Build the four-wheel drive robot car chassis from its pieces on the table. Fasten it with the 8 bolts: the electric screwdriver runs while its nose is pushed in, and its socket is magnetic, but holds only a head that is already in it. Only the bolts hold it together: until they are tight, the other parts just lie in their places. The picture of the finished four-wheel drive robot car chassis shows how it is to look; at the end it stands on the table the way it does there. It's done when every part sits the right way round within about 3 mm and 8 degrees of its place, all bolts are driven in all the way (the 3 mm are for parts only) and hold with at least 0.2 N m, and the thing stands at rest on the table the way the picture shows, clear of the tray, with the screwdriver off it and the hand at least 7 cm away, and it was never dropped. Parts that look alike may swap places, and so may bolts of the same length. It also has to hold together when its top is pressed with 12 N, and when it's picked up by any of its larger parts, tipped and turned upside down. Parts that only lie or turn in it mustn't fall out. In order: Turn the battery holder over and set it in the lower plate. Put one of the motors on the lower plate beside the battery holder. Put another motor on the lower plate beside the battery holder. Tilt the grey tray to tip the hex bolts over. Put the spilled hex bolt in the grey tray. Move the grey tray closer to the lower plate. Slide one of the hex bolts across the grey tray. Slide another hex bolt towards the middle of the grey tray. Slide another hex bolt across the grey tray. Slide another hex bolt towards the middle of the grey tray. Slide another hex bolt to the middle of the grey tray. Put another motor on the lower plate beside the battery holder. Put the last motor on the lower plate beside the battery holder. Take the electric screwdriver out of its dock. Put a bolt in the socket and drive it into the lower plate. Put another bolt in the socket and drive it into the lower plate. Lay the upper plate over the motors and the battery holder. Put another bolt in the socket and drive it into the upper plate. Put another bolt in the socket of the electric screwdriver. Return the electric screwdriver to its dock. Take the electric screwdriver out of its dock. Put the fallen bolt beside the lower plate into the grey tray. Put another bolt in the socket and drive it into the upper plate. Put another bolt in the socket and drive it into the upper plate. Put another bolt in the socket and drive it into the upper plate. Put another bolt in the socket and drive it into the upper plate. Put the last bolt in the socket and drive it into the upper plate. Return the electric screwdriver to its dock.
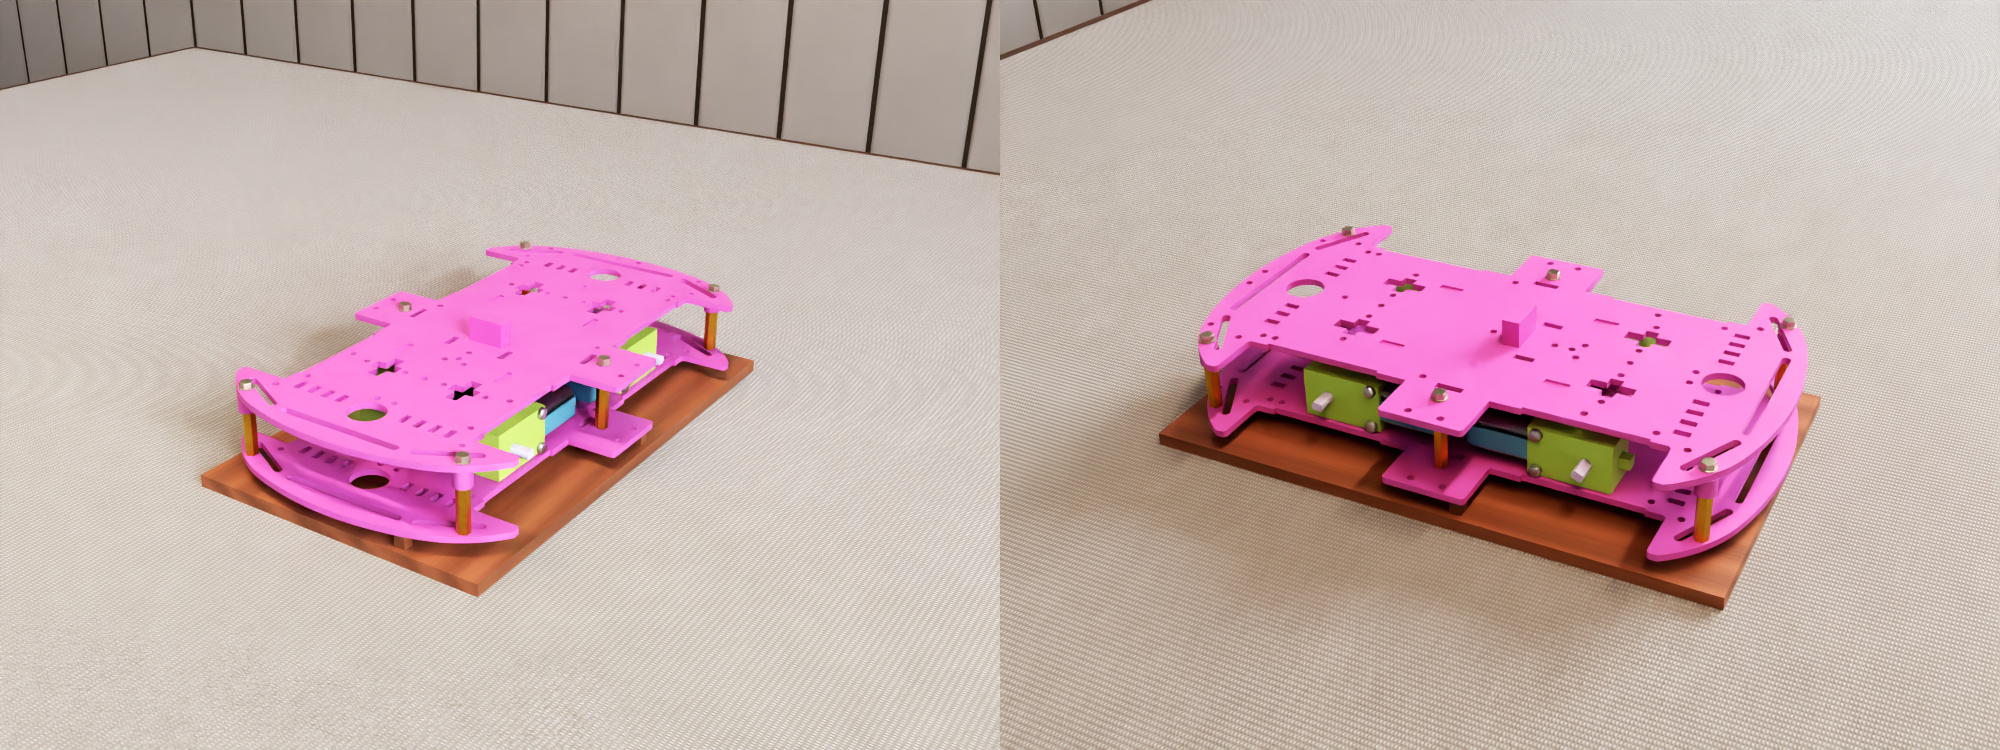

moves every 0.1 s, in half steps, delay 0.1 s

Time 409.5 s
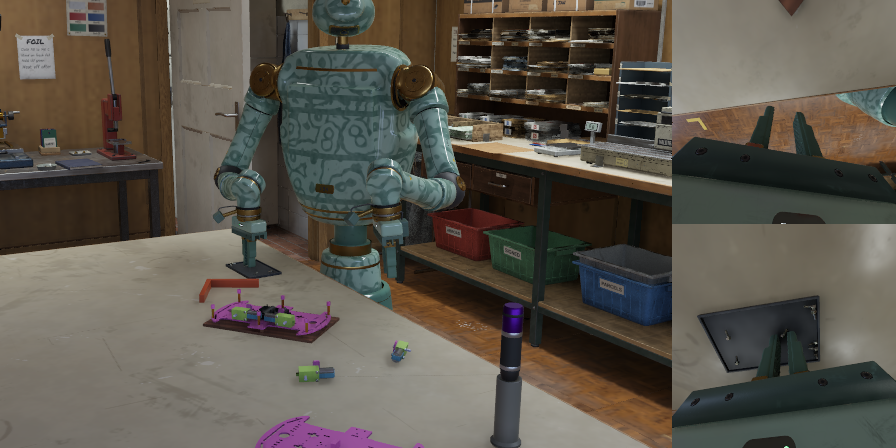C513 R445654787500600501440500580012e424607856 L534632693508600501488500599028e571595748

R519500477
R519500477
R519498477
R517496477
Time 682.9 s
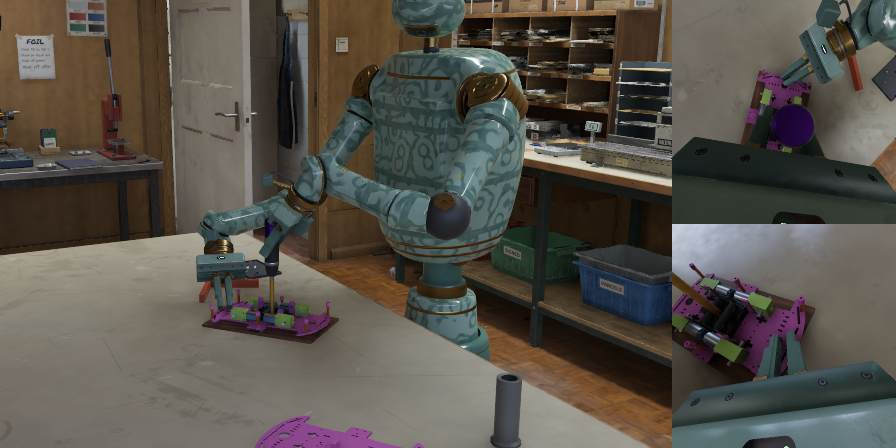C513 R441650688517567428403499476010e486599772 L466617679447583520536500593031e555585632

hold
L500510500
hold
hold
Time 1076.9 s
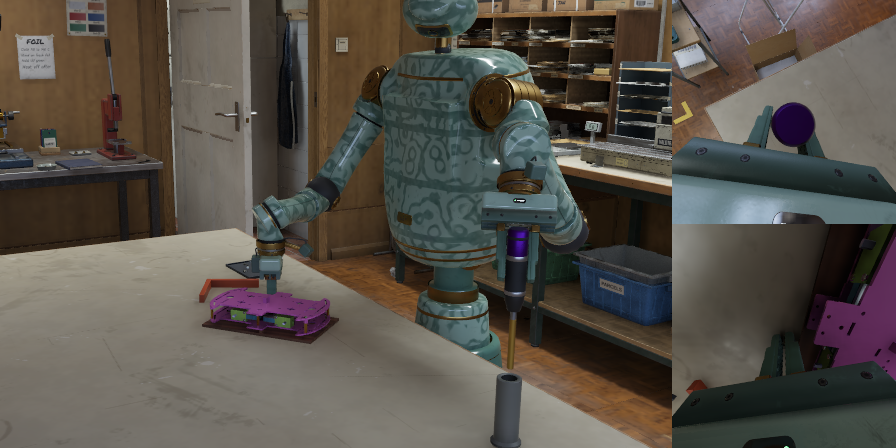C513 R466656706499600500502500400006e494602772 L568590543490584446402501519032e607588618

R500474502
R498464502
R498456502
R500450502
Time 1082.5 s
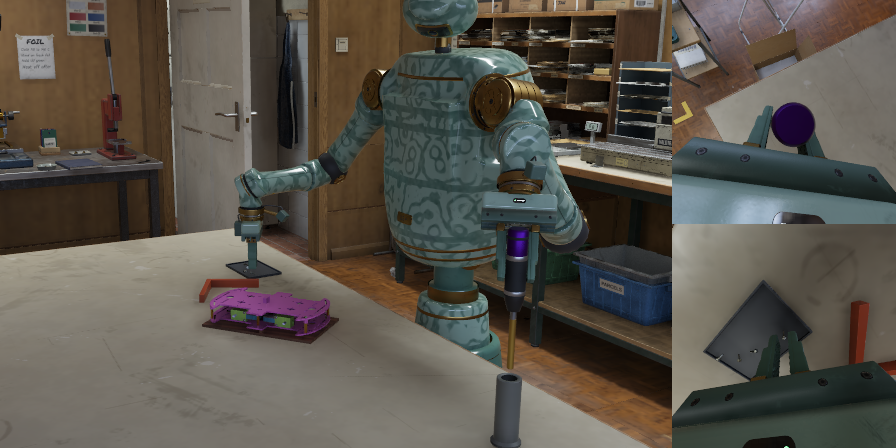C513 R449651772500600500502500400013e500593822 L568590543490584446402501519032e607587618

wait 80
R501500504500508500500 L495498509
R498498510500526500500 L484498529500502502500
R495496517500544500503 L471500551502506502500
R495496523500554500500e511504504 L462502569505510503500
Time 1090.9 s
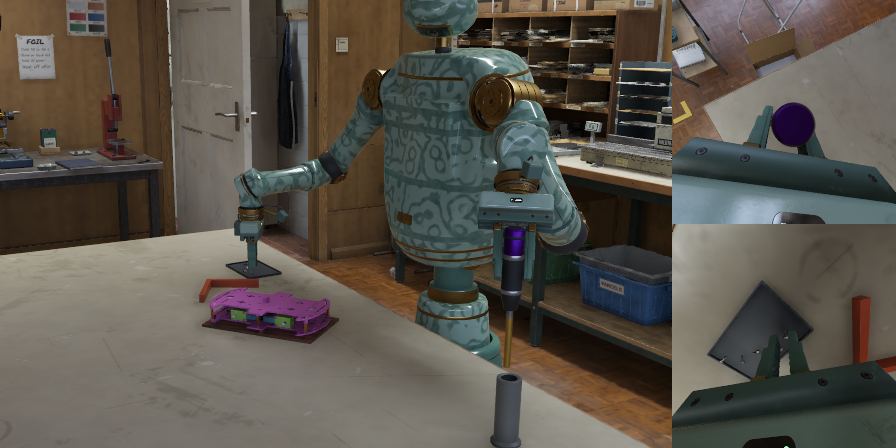C513 R448650774500600500483500401017e501592823 L565590549488584447402500521032e606590620

R493498523498556500495 L455504578507510503500e499518518
R493498521498558500500 L453502578507510503500e513506508
R493498523500560500500 L452502580507510503500e542484494
R493498523500558500500 L450504585507512503500e552470486
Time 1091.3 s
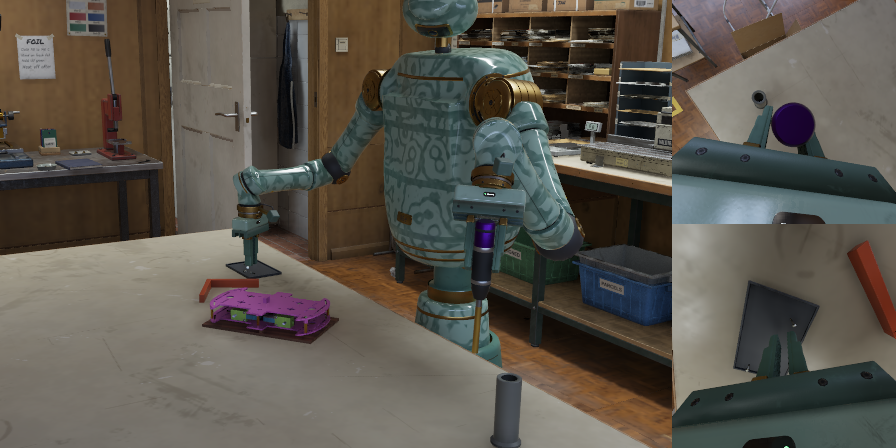C513 R447650778500600500447500415012e503593824 L556591564483585451404497527032e610591622

R493496523500558500500 L451506586507512505500
R496496525500558500500 L450506585507512505500
R494496525500558500503 L450504585507512503500
R493498523500558500500 L450502585507510503500e506470475
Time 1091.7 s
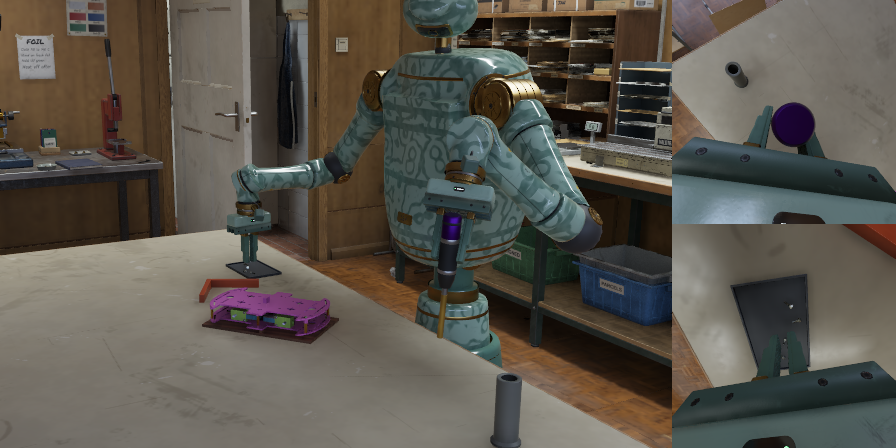C513 R446649783500600500415500447012e504592825 L545592582477587456407493535032e614587619

R495498521500554500495 L450504585507510505500
R496498517500544500500 L449506587507512505500
R498498512500532500500 L448506585507512505500
R499500506500516500500 L448504581507512505500e455498485
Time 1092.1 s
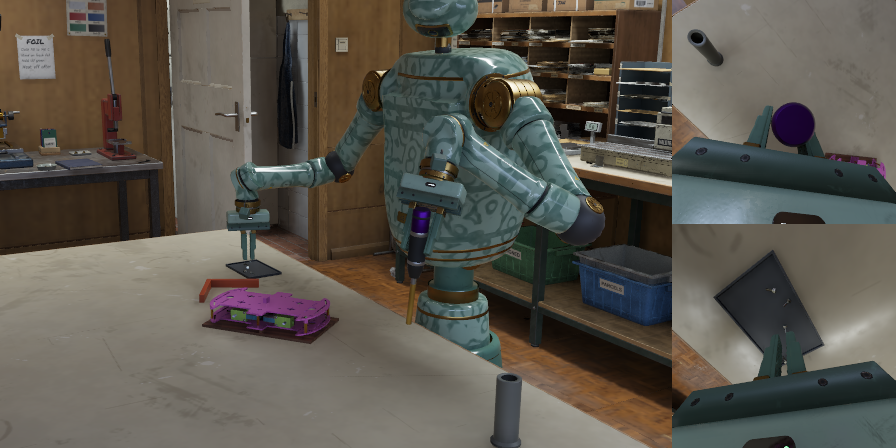C513 R444649787500600500402500483009e505592826 L534594601471588462410489542032e611582614

L448504583507512503500
L448506583507512503500e441508495
R500498500 L450504585507512505500e441502495
L452502584507510505500
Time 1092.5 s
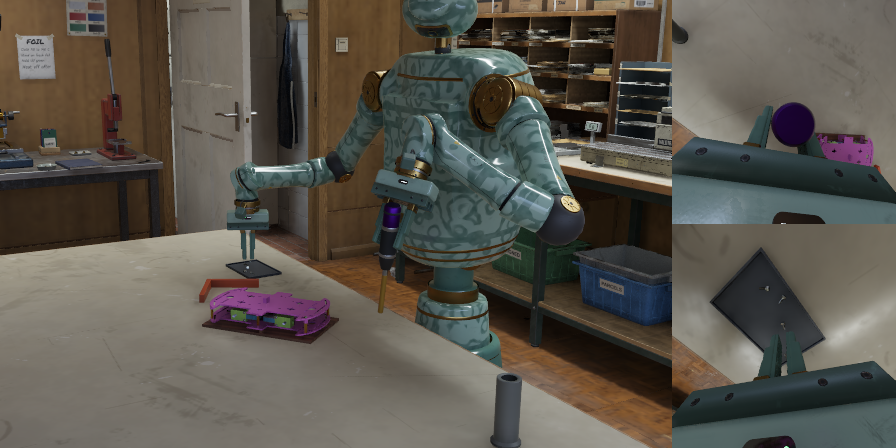C513 R444649787500600500401500487009e505592826 L522595619466589469414485549032e598583612

L452502582507510505500e434492492
L448504585507512505500
L446504585507512505500e424496506
L446502583507510505500
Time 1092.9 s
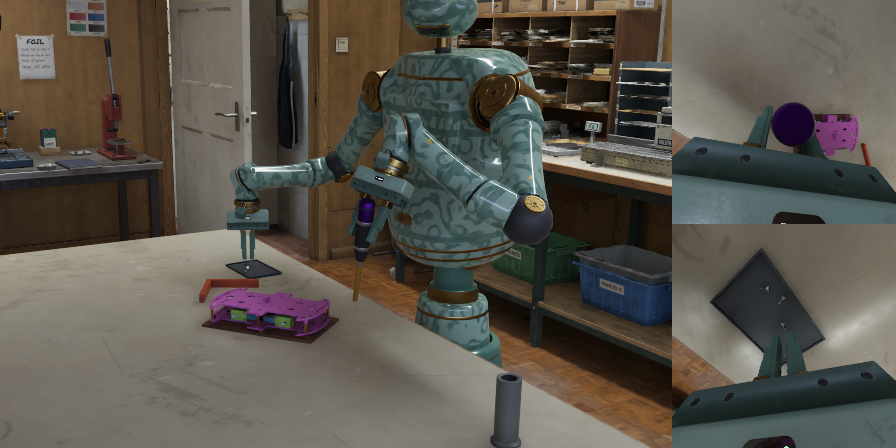C513 R444649787500600500401500487009e505592826 L511597638461589475419480555032e582582612

L448500583507512503500
L451502586507512503500e425504528
L452504586507510505500e432504531
L454504584507510505500
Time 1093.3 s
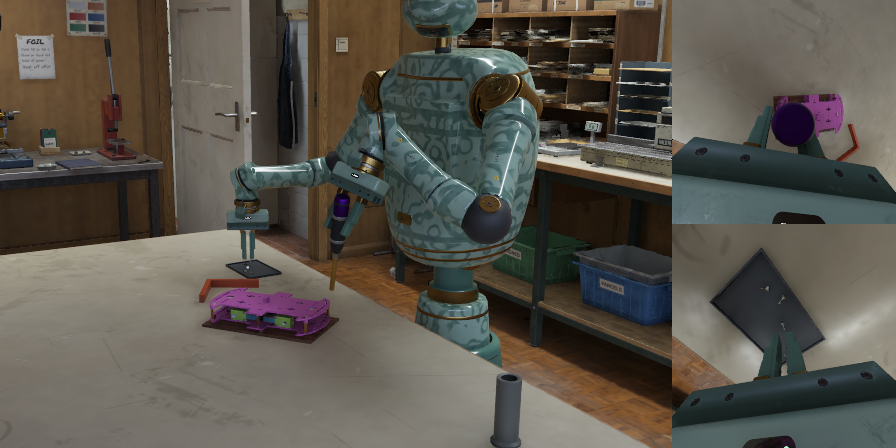C513 R444649787500600500401500487009e505592826 L500598656458589482424476560032e565583618

L452504584507512505500
L450504585507512505500
L450502585507512505500e447520563
L450502583507510505500
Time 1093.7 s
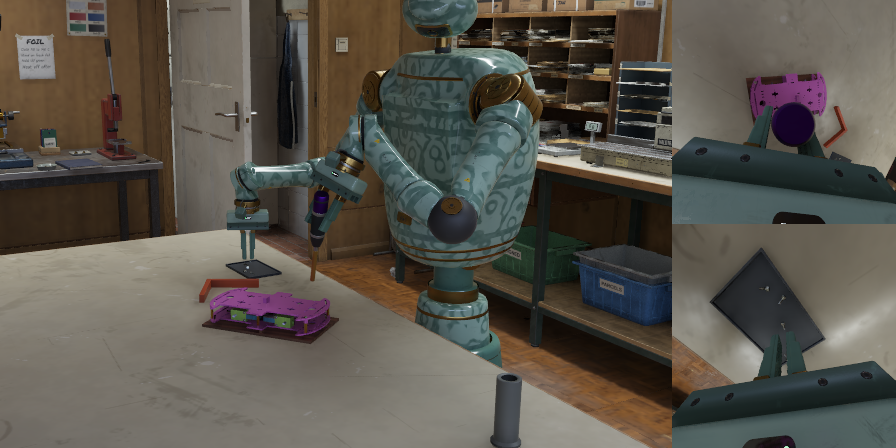C513 R444649787500600500401500487009e505592826 L489599674454588490430471565032e552587631

L454502580505510505500
L453500578505510505500
L460502569505510503500
L470500553505508503500
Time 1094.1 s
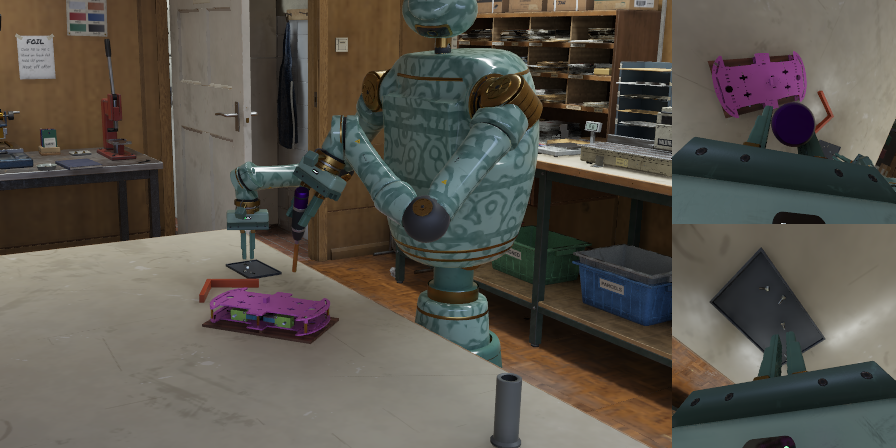C513 R444649787500600500401500487009e505592826 L479600692451587497436467569032e543588643

L481500535
L492498515502502502500
hold
hold
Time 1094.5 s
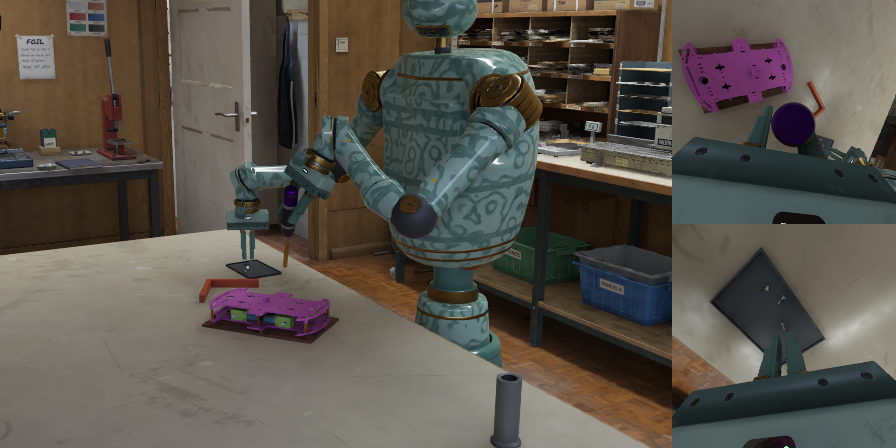C513 R444649787500600500401500487009e505592826 L475601698450587500438464570032e541588646

hold
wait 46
R500504500
R498516498500496500500
R498522498502494500500
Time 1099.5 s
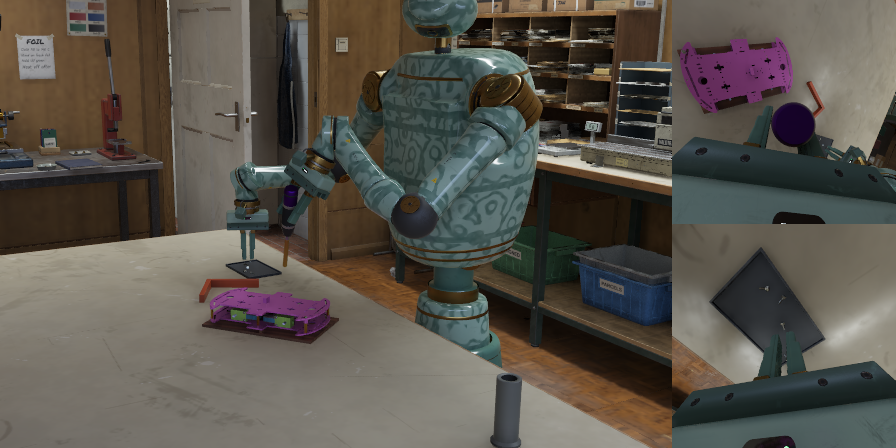C513 R444650787500600500401500486009e505593825 L475601698450587500438464570032e541588646

R500520500502496500500
R502514500
R500510500
R500508500
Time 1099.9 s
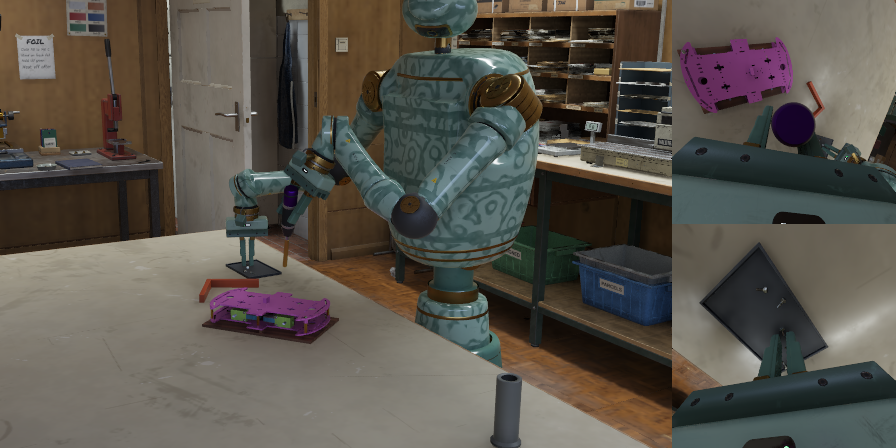C513 R444655787500600501401500483009e505594824 L475601698450587500438464570032e541588646

hold
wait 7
R500500500
R500502500
hold
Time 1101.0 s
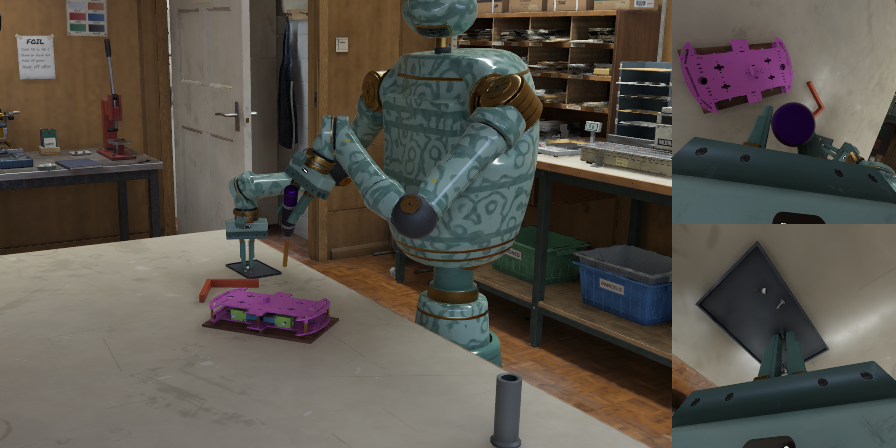C513 R443655787500600501401500484009e505594824 L475601698450587500438464570032e541588646

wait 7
R502500500
R502498500
R502496500500500500497
hold
hold
R500498502500500500505
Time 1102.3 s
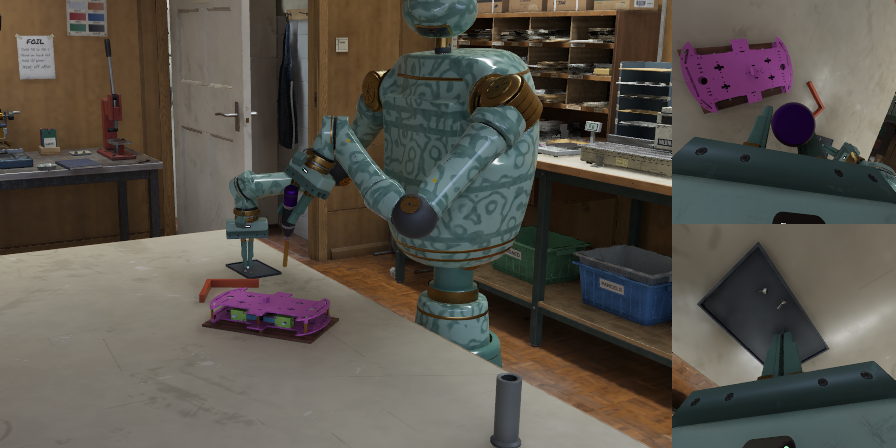C513 R444655787500600501401500484003e505594824 L475601698450587500438464570032e541588646

R500498500
R501500496
R501500494
R501500496
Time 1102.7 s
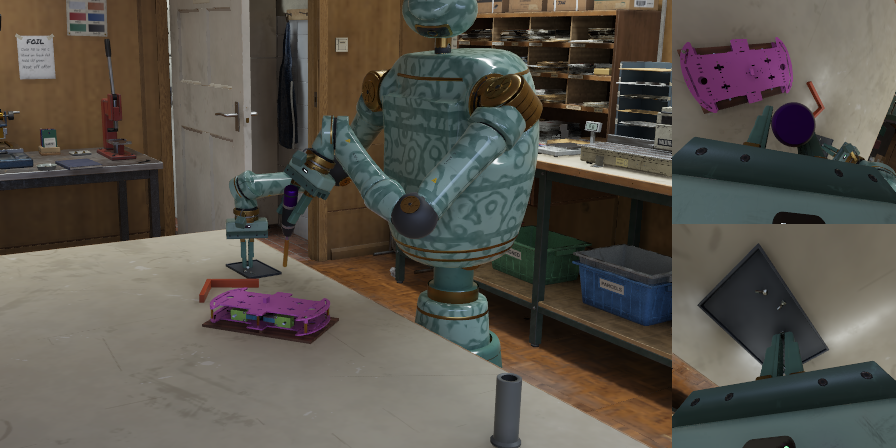C513 R444655786500600501401500484005e505594823 L475601698450587500438464570032e541588646

R502502498
hold
hold
R502498500500500500497
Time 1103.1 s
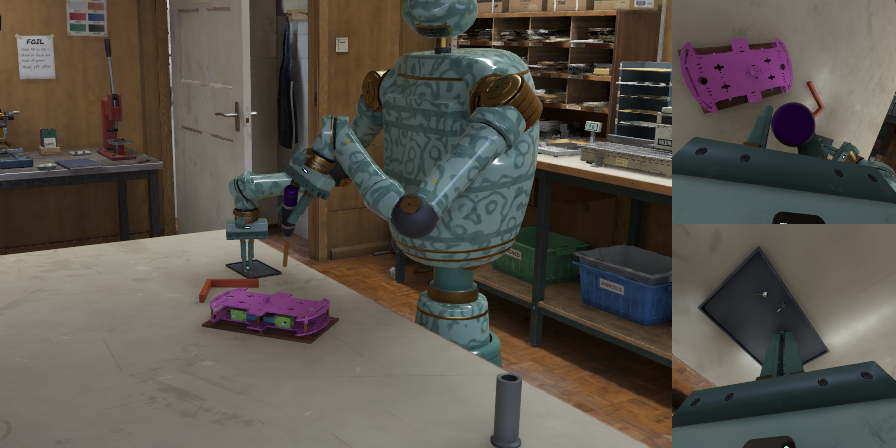C513 R444655786500600501401500484005e505595823 L475601698450587500438464570032e541588646

hold
hold
R500500500
R500498500
R500488500500500500507
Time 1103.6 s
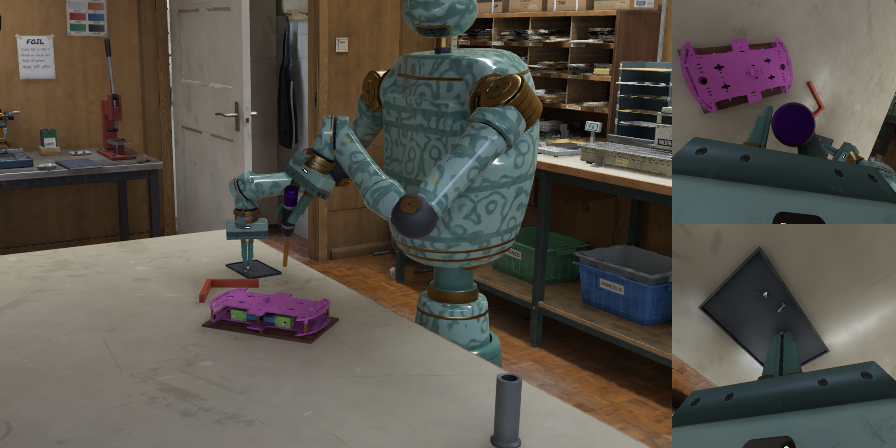C513 R444655786500600501401500484002e505595823 L475601698450587500438464570032e541588646

R500478502e501496504
R502470502
R502466500
R502468500
